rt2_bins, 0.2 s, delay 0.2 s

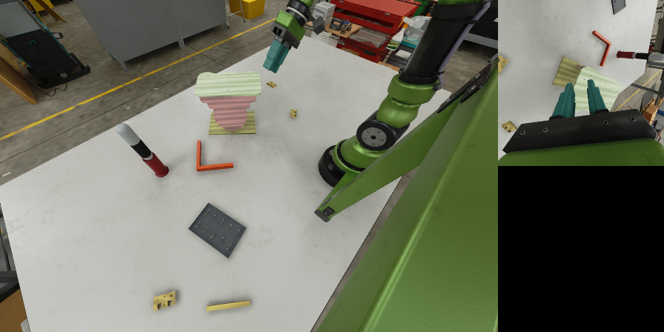R 361 20 1002, 8 55 -83, 5 83 55, 26. Camera 28 452 1291, 36 -36 -86, -71 -71 0

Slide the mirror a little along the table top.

0 140 118 116 174 123 121 185
